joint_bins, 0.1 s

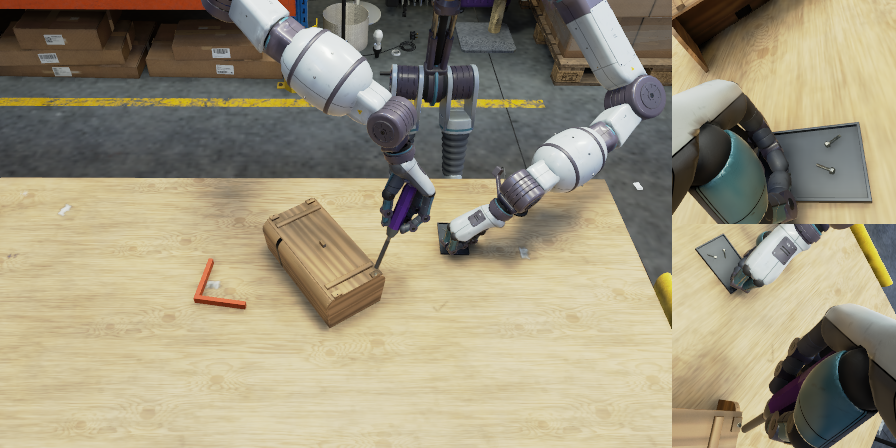R joints 109 46 -119 108 88 -47 -43, 642 -181 255, 33 -35 -87, -8 91 -40, 19, tips 22 37 153, 33 76 155, 9 78 155. L joints 42 38 -66 100 65 -53 -18, 498 24 2, -16 0 -99, -36 93 6, 0, tips 24 -49 133, 28 -67 135, 9 -54 93. Torso joints 566. Base. Camera 1587 -331 1260, -68 1 -73, 1 100 1

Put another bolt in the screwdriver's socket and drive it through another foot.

128 128 128 128 128 128 128 9 128 128 128 128 128 128 128 128 128 128 128 128 128 128 128 128 0 128 126 127 128 130 126 128 128 126 128 128 128 128
